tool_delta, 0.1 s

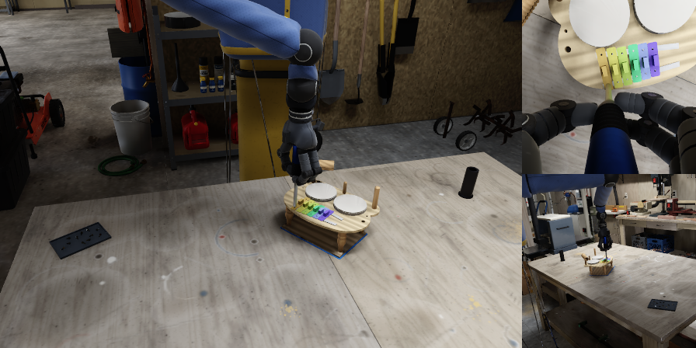R 98 601 1024, -1 100 0, 54 0 -84, 14, tips 0 -21 158, 15 15 159, -15 15 159. Base. Camera 793, 0 50 87, 100 0 0

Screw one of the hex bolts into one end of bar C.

R500500501500500500486t500517490i500488494m500486493 B500500500
